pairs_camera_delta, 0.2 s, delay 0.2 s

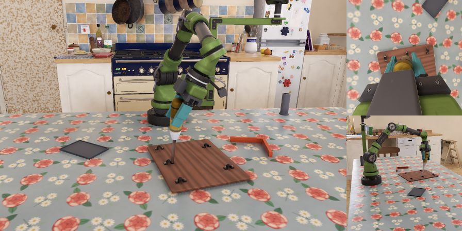R 3 8 821, -48 83 30, -30 -47 83, 41. Camera 433, 1 -95 -31

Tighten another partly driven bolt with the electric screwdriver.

position x=+7 y=+12 z=-20 rotation rx=+7.2 ry=-1.0 rz=+2.2 grip=-40
